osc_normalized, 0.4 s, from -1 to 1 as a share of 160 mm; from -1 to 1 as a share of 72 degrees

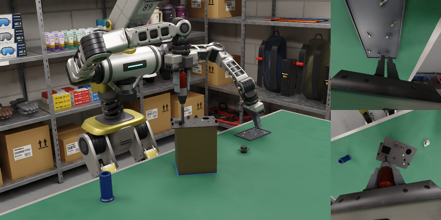R 420 -31 1083, 0 0 -100, 9 100 0, 33. L 355 510 792, 10 31 -95, -96 29 0, 8. Base. Camera 1397 -947 1420, -73 62 -30, 66 75 -4

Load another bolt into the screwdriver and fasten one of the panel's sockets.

[-0.001, 0.002, 0.070, 0.000, 0.000, 0.000, 0.58, 0.000, 0.000, 0.000, 0.000, 0.000, 0.000, 0.84, 0.000, 0.000, 0.000]
